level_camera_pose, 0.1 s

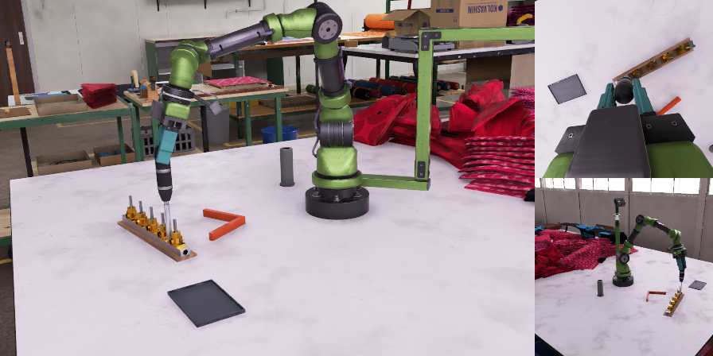R -244 311 1250, -32 94 -11, -33 0 94, 33. Camera 540, -1 29 96, 100 4 0
R439578562468594489467500594033

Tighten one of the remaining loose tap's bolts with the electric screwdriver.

R439579563469594490467500595000
